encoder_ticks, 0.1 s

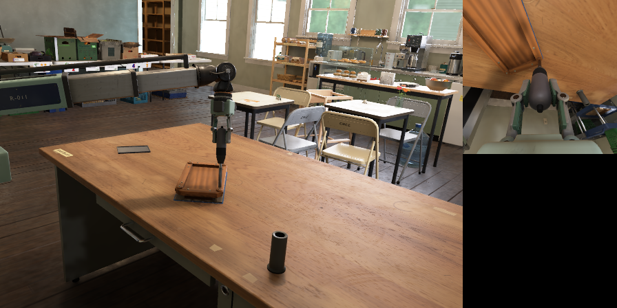R joints 24 96 178 178 -16 -101 129, 750 -374 213, -18 -21 -96, 43 -89 12, 34. Torso joints 610. Base. Camera -147 -1303 578, 68 66 -31, 71 -70 6
2318,3146,178,178,1869,899,3516,34,610,0,0,2048

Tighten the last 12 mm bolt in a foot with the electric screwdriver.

2317,3146,176,176,1867,903,3397,24,610,0,0,2048
